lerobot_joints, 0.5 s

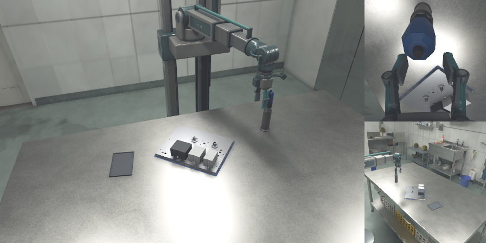R joints -12 88 103 103 0 -88 -79, 701 140 168, 0 -1 -100, 100 2 0, 56. Torso joints 690. Base. Camera 1682 -464 831, -80 19 -57, 25 97 -4
{"j1.pos": -12.1, "j2.pos": 87.9, "j3.pos": 102.9, "j4.pos": 102.8, "j5.pos": -0.3, "j6.pos": -87.9, "j7.pos": -78.9, "grip.pos": 58, "t1.pos": 690.0, "forward.pos": 0.0, "left.pos": 0.0, "turn_left.pos": 0.0}

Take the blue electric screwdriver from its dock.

{"j1.pos": -14.4, "j2.pos": 87.3, "j3.pos": 104.0, "j4.pos": 103.9, "j5.pos": -0.2, "j6.pos": -87.4, "j7.pos": -75.7, "grip.pos": 58, "t1.pos": 690.0, "forward.pos": 0.0, "left.pos": 0.0, "turn_left.pos": 0.0}
